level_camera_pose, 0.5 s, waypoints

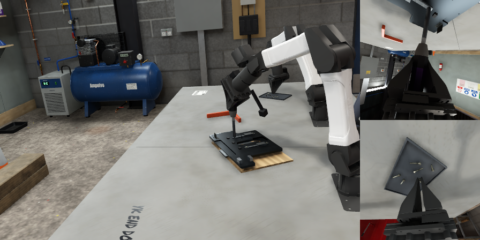R 462 516 1862, 17 99 1, -5 0 100, 6. L 158 391 1254, -43 62 66, -84 0 -54, 30. Camera 540, -3 32 95, 100 10 0
R616629715517599501495500600006 L539598563457562566416500446030

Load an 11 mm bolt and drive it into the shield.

R616631715517599501496500600002 L539598563457562566416500446020
